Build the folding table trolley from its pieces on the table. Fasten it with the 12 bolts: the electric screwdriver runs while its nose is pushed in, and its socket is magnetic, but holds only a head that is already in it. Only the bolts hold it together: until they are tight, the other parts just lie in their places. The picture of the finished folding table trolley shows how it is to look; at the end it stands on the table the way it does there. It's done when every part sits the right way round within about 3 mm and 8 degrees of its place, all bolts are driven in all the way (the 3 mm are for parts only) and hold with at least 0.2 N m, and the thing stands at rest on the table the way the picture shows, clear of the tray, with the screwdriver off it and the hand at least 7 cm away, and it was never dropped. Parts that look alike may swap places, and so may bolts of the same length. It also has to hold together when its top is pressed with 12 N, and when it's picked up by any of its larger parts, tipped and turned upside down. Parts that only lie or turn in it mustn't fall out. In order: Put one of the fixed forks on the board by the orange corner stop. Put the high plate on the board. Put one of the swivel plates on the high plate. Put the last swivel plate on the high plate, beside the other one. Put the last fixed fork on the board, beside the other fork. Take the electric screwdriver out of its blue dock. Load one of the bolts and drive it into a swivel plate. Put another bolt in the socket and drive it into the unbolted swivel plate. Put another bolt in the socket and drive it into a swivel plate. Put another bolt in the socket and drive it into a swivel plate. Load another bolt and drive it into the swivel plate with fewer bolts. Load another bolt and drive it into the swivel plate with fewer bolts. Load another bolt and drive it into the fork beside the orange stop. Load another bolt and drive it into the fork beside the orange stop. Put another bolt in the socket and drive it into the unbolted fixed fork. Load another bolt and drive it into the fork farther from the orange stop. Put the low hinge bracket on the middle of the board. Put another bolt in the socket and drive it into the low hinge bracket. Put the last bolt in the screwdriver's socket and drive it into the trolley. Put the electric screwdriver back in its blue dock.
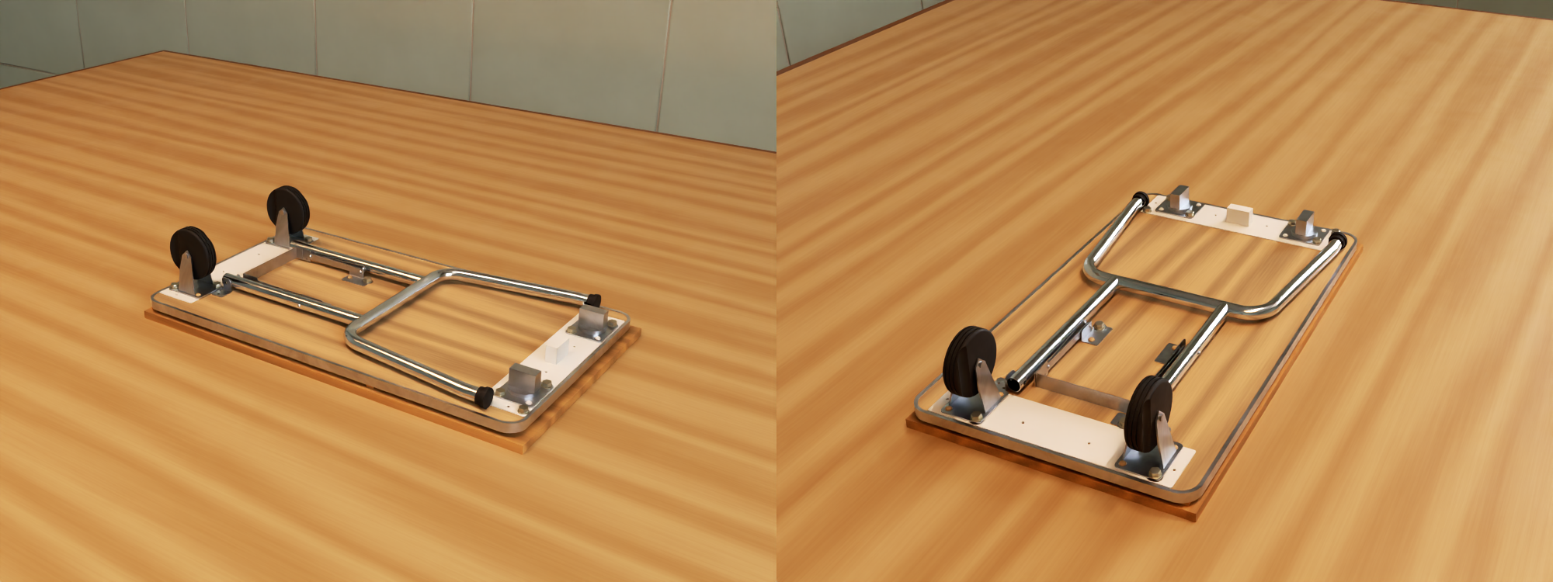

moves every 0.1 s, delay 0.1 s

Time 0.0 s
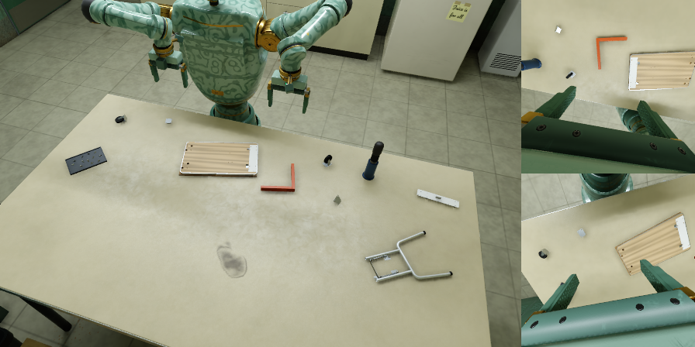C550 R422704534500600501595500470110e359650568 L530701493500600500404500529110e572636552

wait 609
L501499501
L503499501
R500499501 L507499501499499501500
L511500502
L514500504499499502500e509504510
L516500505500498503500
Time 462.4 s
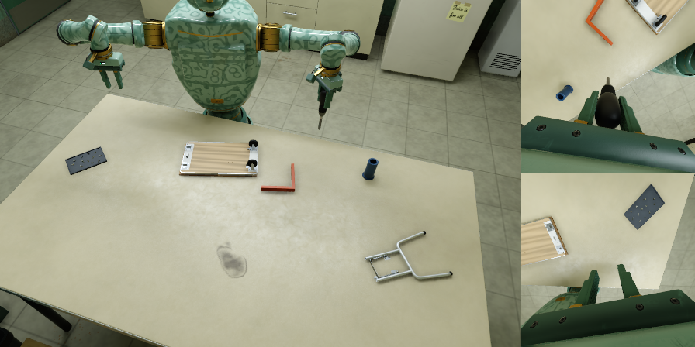C550 R372702524500600499400500504035e325674572 L563705506501600500458500591034e591679566

R488513495500491500500
R483519493500488500482
R478524492500485500500
R475527490499483500495
R475527490499482500500
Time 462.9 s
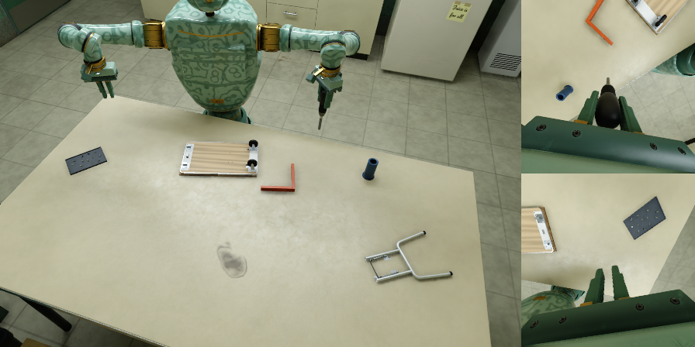C550 R364712521500600500402500482010e323678575 L563705506501600500458500591034e591679566

R475527490500482500500
R474527491500482500500
R473528491499482500500
R473528491499482500500
R473527490499482501503
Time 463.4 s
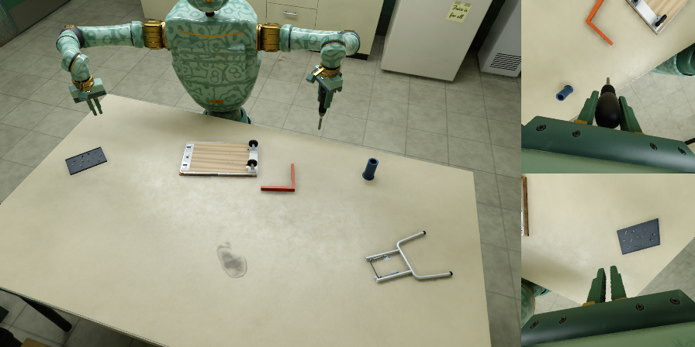C550 R350727515501600499413501450010e321683580 L563705506501600500458500591034e591679566

R473526490499482501503
R473527490500482500496
R473528490500482500500
R475529489499482500500
R476529490499482500500
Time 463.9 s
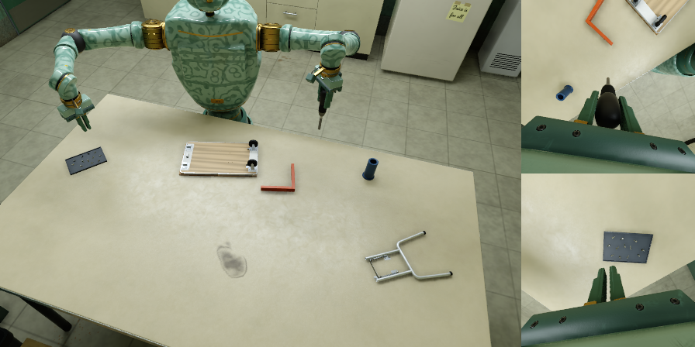C550 R335742509501600500435501424008e321687580 L563705506501600500458500591034e591679566

R477527491499482500500
R476527490499482501500
R475528489499482501500
R474528487499482500500
R474527488499482500500
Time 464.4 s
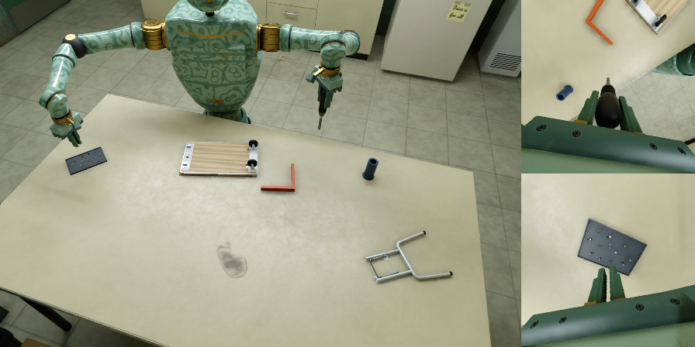C550 R321758503501600500465500406008e322690575 L563705506501600500458500591034e591679566

R477524490499484500500
R482520492499487500500
R488513494500491501500
R493507497500494501500e503500492
R497503498
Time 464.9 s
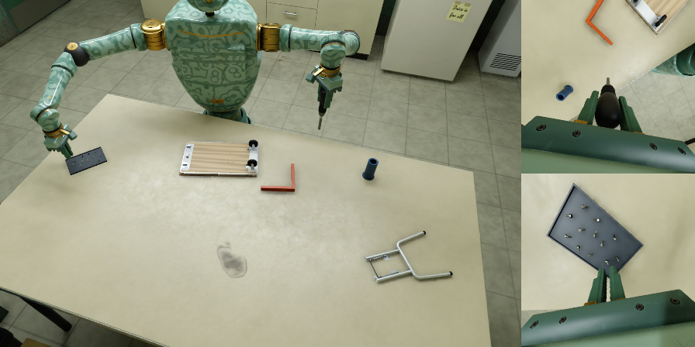C550 R312769498501600500488501401008e326694567 L563705506501600500458500591034e591679566

hold
hold
hold
hold
hold
hold
R500499501
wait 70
R500501501
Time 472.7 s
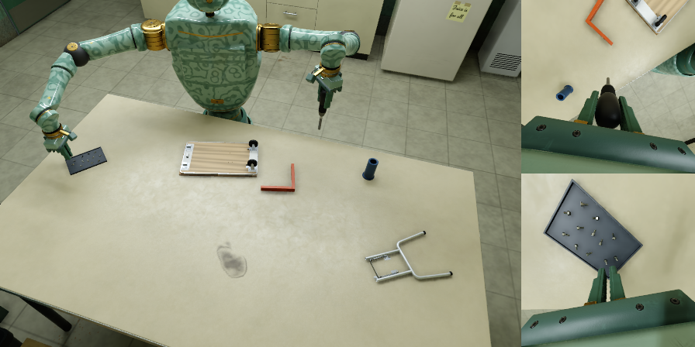C550 R311769498501600500490500401008e326693566 L563705506501600500458500591034e591679566

R500502501
R500504502
R500507502499499500500
R499509502
R500509501500499501500
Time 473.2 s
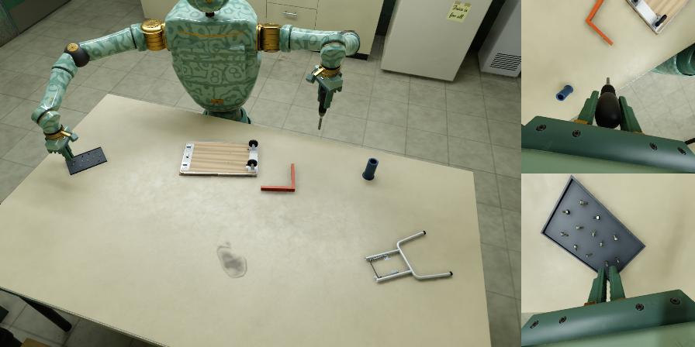C550 R311772499501600499490499400008e326694566 L563705506501600500458500591034e591679566

R500508500
R501506500
R501504500
hold
R500500500
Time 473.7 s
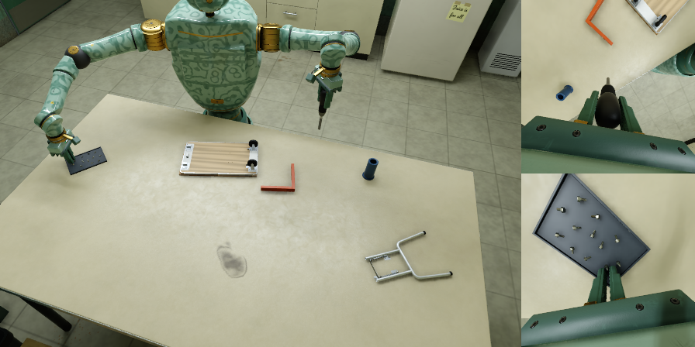C550 R311776498500600500491500400008e326696565 L563705506501600500458500591034e591679566

R500500500500500500497
hold
hold
hold
hold
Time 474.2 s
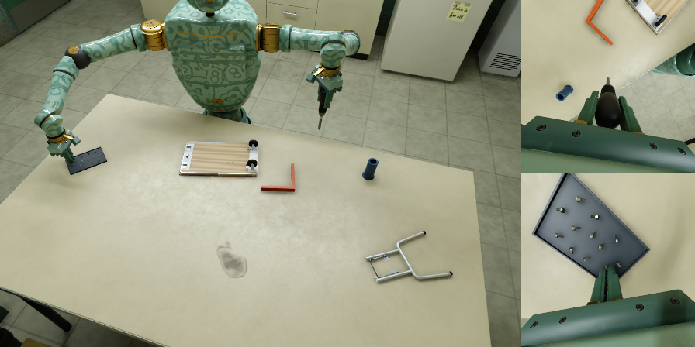C550 R311776498500600500491500400002e326696565 L563705506501600500458500591034e591679566

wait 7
R500498501 L496499500500500501500
R500495500 L490500500500501502500
R502491500499500499500 L481502499501501504500e498496495
R506487501 L470504498502502506500
R515485501499501497500 L460506497502503508500
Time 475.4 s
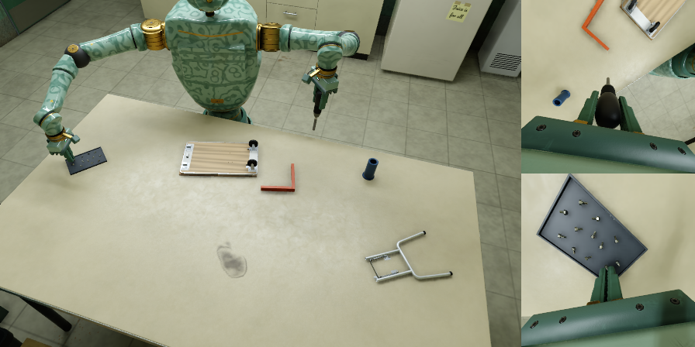C550 R312773498501600499491499400002e326695566 L557706505497600501459497591034e590679565

R526487501499502495500 L454509495502503510500
R536490501499502494500 L451510493503503511500
R545492502498502492500 L448509493503504512500
R548495503498502491500 L448509493503503512500
R550496503498502491500 L448510494502503512500
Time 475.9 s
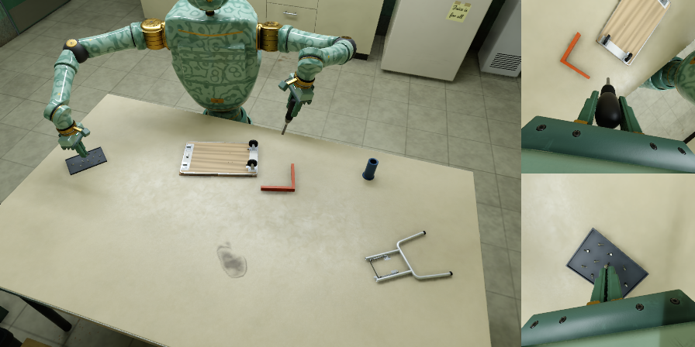C550 R330767499511599496487497401002e324692570 L532711502478597507467486593034e585680555

R552496502498502491500 L447511494502503511500
R552496500498502490500 L447510495502503512500
R551497500497502490500 L447509495502503512500
R550497500497502490500 L448507495501503512500
R551497501498502490500 L447506495501503512500
